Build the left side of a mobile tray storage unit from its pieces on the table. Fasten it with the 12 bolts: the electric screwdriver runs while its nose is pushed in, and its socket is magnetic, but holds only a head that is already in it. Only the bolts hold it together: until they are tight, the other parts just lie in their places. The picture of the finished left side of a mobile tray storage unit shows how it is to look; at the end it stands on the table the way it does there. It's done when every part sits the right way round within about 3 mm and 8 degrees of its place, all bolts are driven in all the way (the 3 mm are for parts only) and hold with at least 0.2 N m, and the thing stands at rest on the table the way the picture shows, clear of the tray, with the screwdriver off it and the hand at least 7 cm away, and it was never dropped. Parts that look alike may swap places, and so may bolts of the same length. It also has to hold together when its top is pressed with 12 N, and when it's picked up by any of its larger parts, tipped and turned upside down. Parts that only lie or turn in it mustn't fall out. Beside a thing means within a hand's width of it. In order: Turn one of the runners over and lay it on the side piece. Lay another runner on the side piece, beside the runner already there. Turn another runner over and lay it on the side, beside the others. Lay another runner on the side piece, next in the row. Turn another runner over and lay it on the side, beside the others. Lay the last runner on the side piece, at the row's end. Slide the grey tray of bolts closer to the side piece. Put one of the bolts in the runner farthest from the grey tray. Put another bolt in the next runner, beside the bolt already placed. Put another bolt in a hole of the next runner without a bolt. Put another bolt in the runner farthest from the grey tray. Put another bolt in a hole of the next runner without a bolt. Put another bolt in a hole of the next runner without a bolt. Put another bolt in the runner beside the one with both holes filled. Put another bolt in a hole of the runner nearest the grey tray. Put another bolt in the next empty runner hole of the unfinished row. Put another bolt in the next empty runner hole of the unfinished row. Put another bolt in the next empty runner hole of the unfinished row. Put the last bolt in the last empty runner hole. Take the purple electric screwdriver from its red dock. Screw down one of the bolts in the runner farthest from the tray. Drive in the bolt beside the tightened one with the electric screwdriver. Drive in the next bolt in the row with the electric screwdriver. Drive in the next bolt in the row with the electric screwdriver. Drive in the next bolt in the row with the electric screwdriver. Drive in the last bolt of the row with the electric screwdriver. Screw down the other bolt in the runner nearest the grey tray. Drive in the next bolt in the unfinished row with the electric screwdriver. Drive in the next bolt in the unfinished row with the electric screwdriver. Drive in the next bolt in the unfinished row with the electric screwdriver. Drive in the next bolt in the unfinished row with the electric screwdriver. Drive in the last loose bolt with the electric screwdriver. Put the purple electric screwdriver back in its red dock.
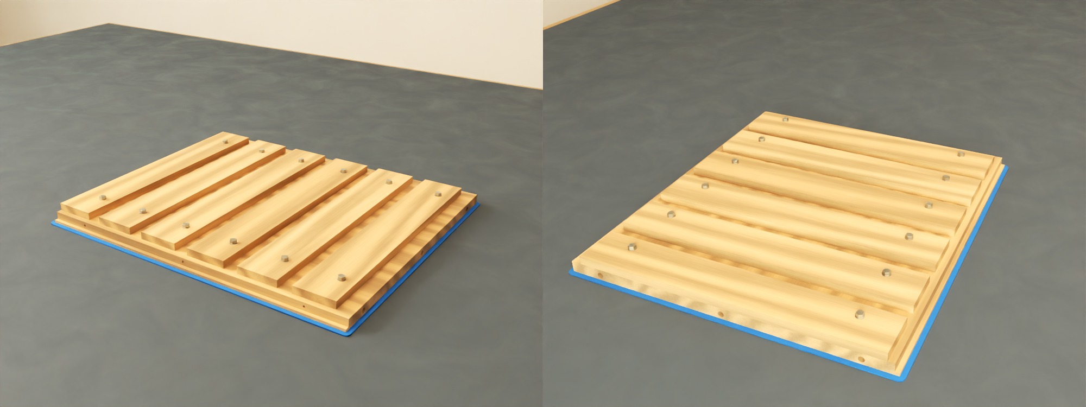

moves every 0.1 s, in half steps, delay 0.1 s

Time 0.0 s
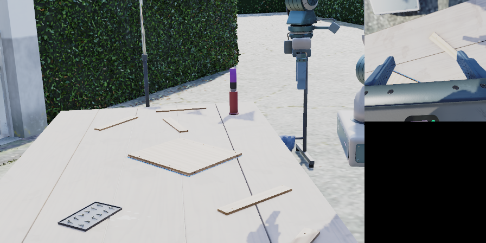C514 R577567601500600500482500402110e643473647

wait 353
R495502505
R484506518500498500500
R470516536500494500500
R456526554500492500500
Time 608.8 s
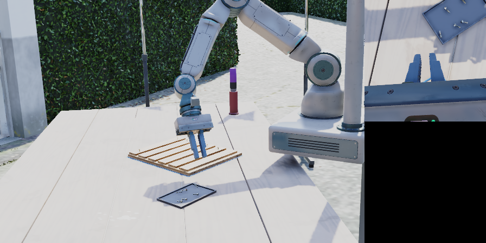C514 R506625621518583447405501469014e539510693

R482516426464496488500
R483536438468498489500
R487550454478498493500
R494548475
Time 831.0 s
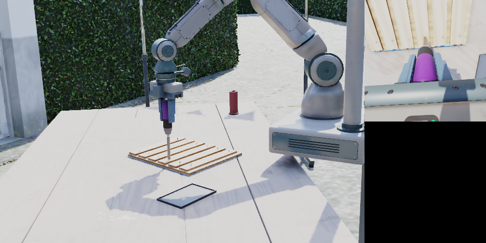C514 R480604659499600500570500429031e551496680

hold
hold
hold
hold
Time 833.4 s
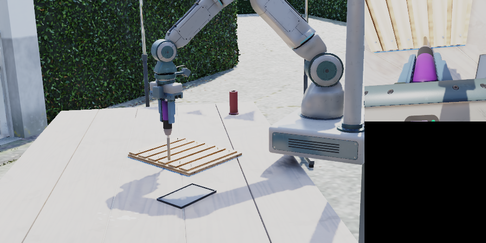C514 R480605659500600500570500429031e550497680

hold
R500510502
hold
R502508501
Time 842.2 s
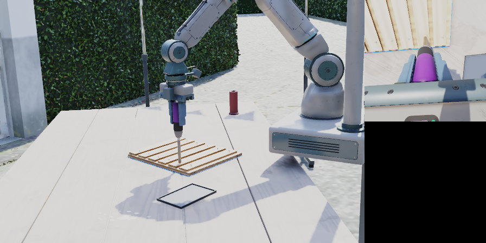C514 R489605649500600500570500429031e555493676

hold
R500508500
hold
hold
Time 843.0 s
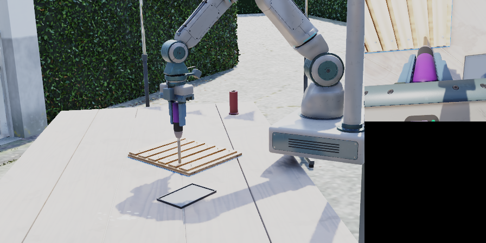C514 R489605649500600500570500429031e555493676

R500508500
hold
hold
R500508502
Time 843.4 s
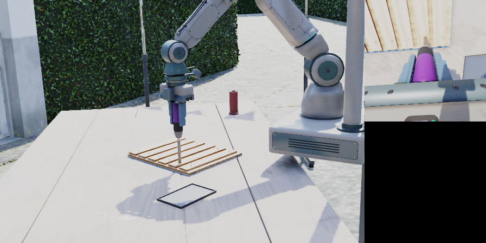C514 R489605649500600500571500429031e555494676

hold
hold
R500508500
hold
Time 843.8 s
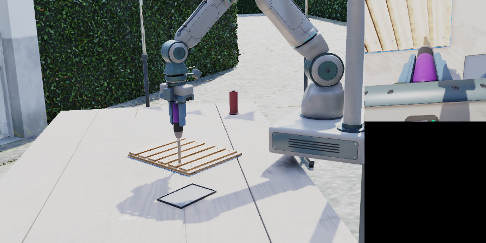C514 R489605649500600500570500429031e555493676

hold
Re496504507
hold
hold
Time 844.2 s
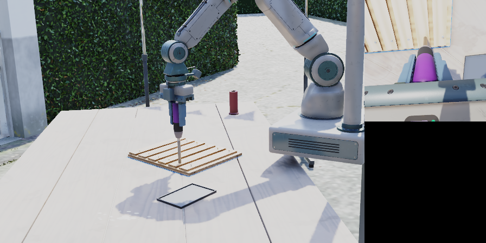C514 R489605649500600500570500429031e554494677

hold
hold
hold
hold
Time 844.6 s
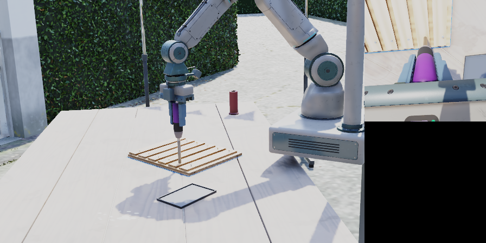C514 R489605649500600500570500429031e554494677

hold
R500502502
R500490502
R502478500
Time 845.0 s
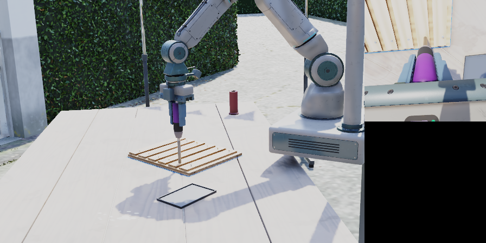C514 R489605649500600500570500429031e554494677

R506470492
R518462479
R536476460
R544492452
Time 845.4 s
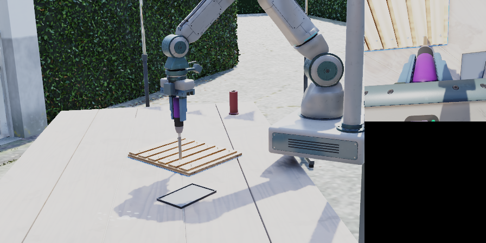C514 R490600648500600500570500428031e558491677

R540506461
R526510479
R513514493
R506512499
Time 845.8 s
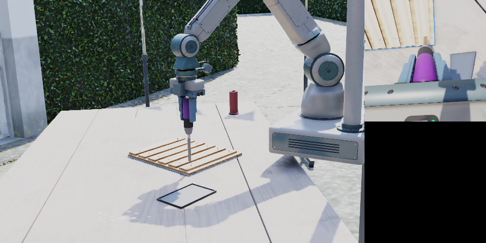C514 R498600640500600500570500429031e561489673

R502510500
R500506500
R498506500
R498506500
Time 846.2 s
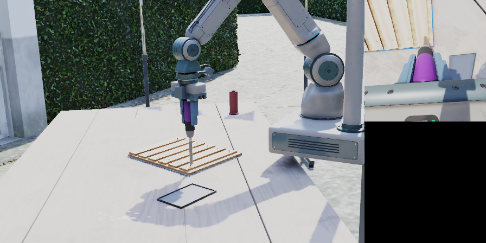C514 R498602640500600500570500428031e560490673

R498508500
R499508502
hold
hold
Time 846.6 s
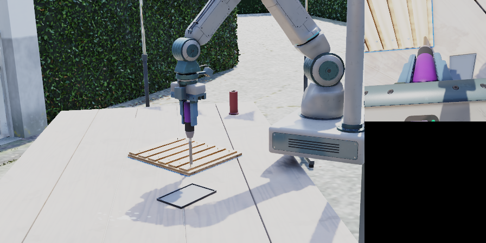C514 R498603640500600500570500429031e560490673

hold
hold
hold
hold
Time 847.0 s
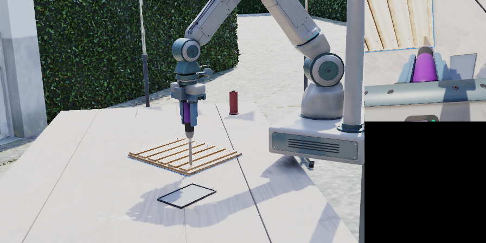C514 R498603640500600500570500429031e560490673

hold
hold
R500504500
R500506498
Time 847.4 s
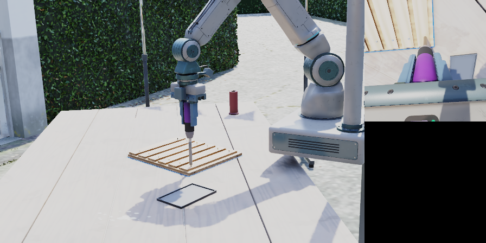C514 R498603640500600500570500429031e560490673

R499508496
hold
hold
hold
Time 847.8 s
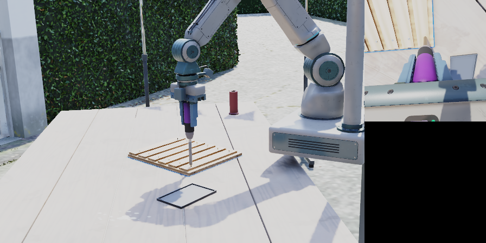C514 R498603640500600501570501428031e559490673

R500508498
hold
hold
hold
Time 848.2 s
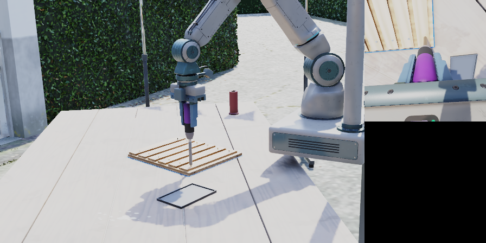C514 R498604640500600501570501428031e559490673

R500508500
hold
hold
R500508498
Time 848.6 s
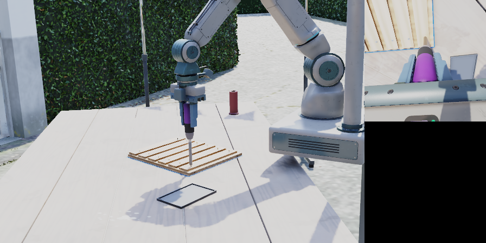C514 R498604640500600501570500428031e559490673

hold
hold
hold
hold
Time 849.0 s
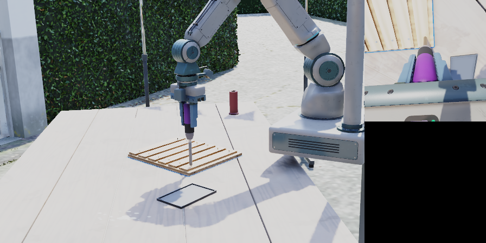C514 R498604640500600501570500429031e559491673

R500508498
hold
hold
R500508498
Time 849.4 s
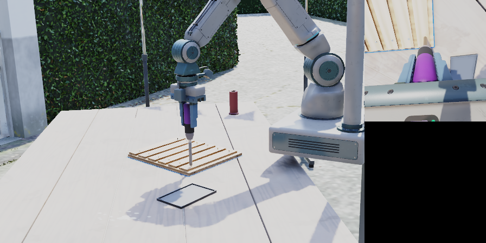C514 R498604640500600501570500429031e559491673

hold
hold
hold
R500508498
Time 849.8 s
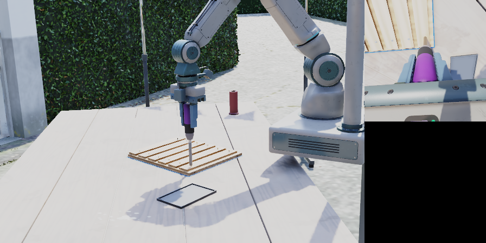C514 R498604640500600501570500429031e559491673

hold
hold
R500508498
hold
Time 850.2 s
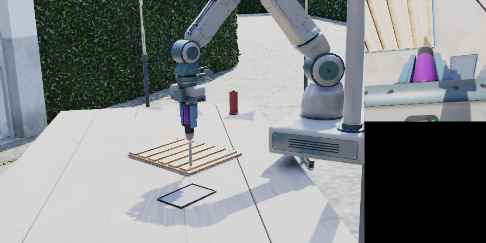C514 R498604640500600501570500428031e559491673

hold
R500508498
hold
hold
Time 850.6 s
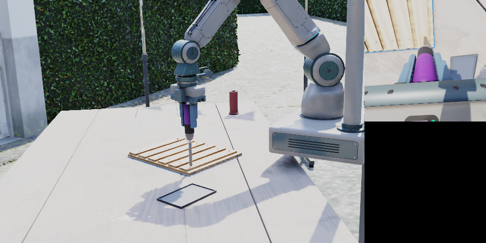C514 R498605640500600501570500428031e559491673

R500508498
hold
hold
R500508498
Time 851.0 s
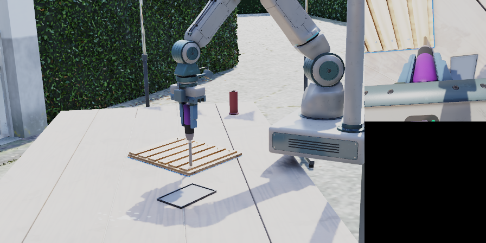C514 R498605640500600501570500429031e558491672

hold
hold
R500508498
hold
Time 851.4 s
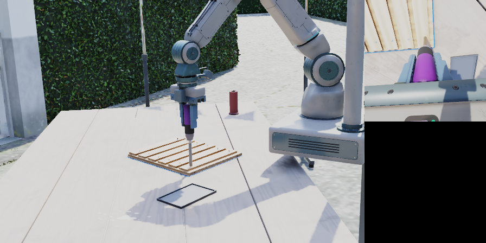C514 R498605640500600501570500429031e558491672

hold
R500508498
hold
hold
